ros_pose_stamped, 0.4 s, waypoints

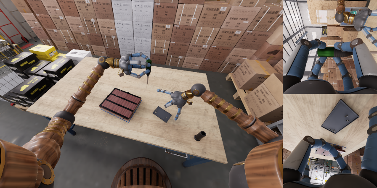R 581 -204 132, 18 51 -84, -66 70 27, 0, tips 0 -8 162, 134 0 167, 0 8 162, -135 0 167. L 663 -41 451, -10 -99 -1, -71 8 -70, 40, tips 0 31 177, 31 2 177, -1 -28 177, -29 -1 177. Base. Head 0 50. Camera 113 -1 835, 64 0 -77, 0 -100 0
right_pose: {position: {x: 0.5812, y: -0.2041, z: 0.1322}, orientation: {x: -0.326, y: 0.903, z: 0.216, w: 0.178}}
right_gripper: {position: 0.0000}
right_thumb: {thumb_x: 0.0000, thumb_y: -0.0079, thumb_z: 0.1618}
right_index: {index_x: 0.1342, index_y: 0.0001, index_z: 0.1668}
right_middle: {middle_x: 0.0003, middle_y: 0.0076, middle_z: 0.1617}
right_ring: {ring_x: -0.1346, ring_y: -0.0002, ring_z: 0.1668}
left_pose: {position: {x: 0.6635, y: -0.0412, z: 0.4514}, orientation: {x: 0.244, y: -0.669, z: 0.631, w: 0.307}}
left_gripper: {position: 0.0401}
left_thumb: {thumb_x: 0.0000, thumb_y: 0.0315, thumb_z: 0.1767}
left_index: {index_x: 0.0306, index_y: 0.0017, index_z: 0.1768}
left_middle: {middle_x: -0.0012, middle_y: -0.0282, middle_z: 0.1767}
left_ring: {ring_x: -0.0289, ring_y: -0.0014, ring_z: 0.1768}
base: {forward: 0.0000, left: 0.0000, turn_left: 0.000}
head: {pan: 0.001, tilt: 0.874}

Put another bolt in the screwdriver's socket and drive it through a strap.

right_pose: {position: {x: 0.5857, y: -0.1996, z: 0.1442}, orientation: {x: -0.197, y: 0.920, z: 0.288, w: 0.179}}
right_gripper: {position: 0.0008}
right_thumb: {thumb_x: 0.0000, thumb_y: -0.0072, thumb_z: 0.1614}
right_index: {index_x: 0.1341, index_y: 0.0001, index_z: 0.1669}
right_middle: {middle_x: 0.0003, middle_y: 0.0065, middle_z: 0.1609}
right_ring: {ring_x: -0.1345, ring_y: -0.0001, ring_z: 0.1663}
left_pose: {position: {x: 0.6452, y: -0.1047, z: 0.5048}, orientation: {x: 0.227, y: -0.674, z: 0.624, w: 0.325}}
left_gripper: {position: 0.0256}
left_thumb: {thumb_x: -0.0030, thumb_y: 0.0116, thumb_z: 0.1657}
left_index: {index_x: -0.0012, index_y: -0.0177, index_z: 0.1566}
left_middle: {middle_x: 0.0178, middle_y: 0.0030, middle_z: 0.1569}
left_ring: {ring_x: 0.0016, ring_y: 0.0175, ring_z: 0.1573}
head: {pan: -0.002, tilt: 0.875}
